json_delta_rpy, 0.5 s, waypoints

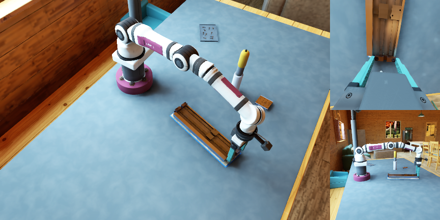R 563 -113 35, 0 0 -100, 28 96 0, 61. Camera 606 -670 946, -33 51 -80, 84 55 0

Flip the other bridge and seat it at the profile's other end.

{"arm": {"position": {"x": -0.1, "y": -0.4, "z": 0.1}, "rotation": {"roll": -0.3, "pitch": 0.0, "yaw": 0.1}, "grip": 0.95}}
